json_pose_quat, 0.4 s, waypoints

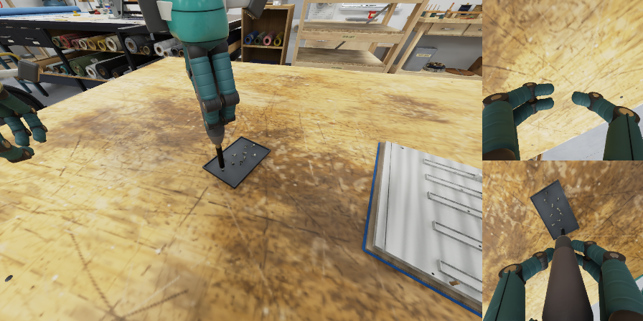R 393 124 157, 9 0 -100, -72 -69 -7, 21, tips 0 -19 143, 12 20 146, -12 19 146. L 300 436 88, -2 1 -100, -66 -75 1, 23, tips 0 21 130, 12 -19 130, -12 -19 130. Base. Head 15 45. Camera 187 21 277, 68 18 -71, 26 -97 0
{"right": {"position": [0.393, 0.124, 0.157], "rotation": [0.019, -0.918, 0.394, -0.040], "gripper": 0.021, "thumb": [0.000, -0.019, 0.143], "index": [0.012, 0.020, 0.146], "middle": [-0.012, 0.019, 0.146]}, "left": {"position": [0.300, 0.436, 0.088], "rotation": [0.001, 0.936, -0.353, -0.013], "gripper": 0.023, "thumb": [0.000, 0.021, 0.130], "index": [0.012, -0.019, 0.130], "middle": [-0.012, -0.019, 0.130]}, "base": [0.000, 0.000, 0.000], "head": [0.263, 0.786]}

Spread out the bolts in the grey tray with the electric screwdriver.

{"right": {"position": [0.397, 0.121, 0.159], "gripper": 0.006, "thumb": [0.000, 0.004, 0.133], "index": [0.012, -0.001, 0.137], "middle": [-0.012, 0.001, 0.139]}, "left": {"position": [0.300, 0.435, 0.088], "rotation": [0.000, 0.935, -0.353, -0.013], "index": [0.012, -0.020, 0.130]}, "head": [0.261, 0.785]}
